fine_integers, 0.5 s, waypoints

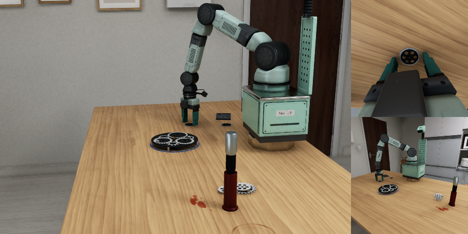R 298 -360 19, 0 0 -100, 54 -84 0, 70. Camera 613 1656 594, -11 -96 -26, -99 12 -2
29841,-36032,1854,-30133,-8746,10,6954

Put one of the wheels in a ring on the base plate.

29893,-35952,1265,-30143,-8754,0,6954
